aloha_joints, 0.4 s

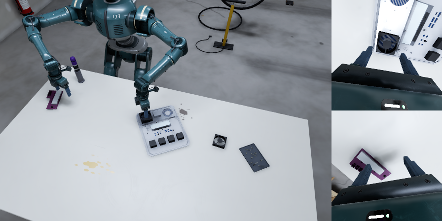R joints 97 35 -113 90 -85 72 67, 502 -184 87, 1 -2 -100, 24 97 -2, 88. L joints 93 57 -107 87 -88 75 155, 500 350 88, 0 0 -100, 82 58 0, 75. Torso joints 352. Base. Camera 1260 710 1136, -59 -18 -78, -29 96 0
[1.625, 0.987, -1.874, 1.514, -1.528, 1.313, 2.703, 0.68, 1.692, 0.616, -1.974, 1.574, -1.487, 1.253, 1.166, 0.80, 0.352, 0.000, 0.000, 0.000]

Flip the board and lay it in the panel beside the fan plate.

[1.625, 0.986, -1.874, 1.513, -1.528, 1.313, 2.703, 0.68, 1.657, 0.668, -1.964, 1.431, -1.492, 1.268, 0.546, 0.80, 0.352, 0.000, 0.000, 0.000]
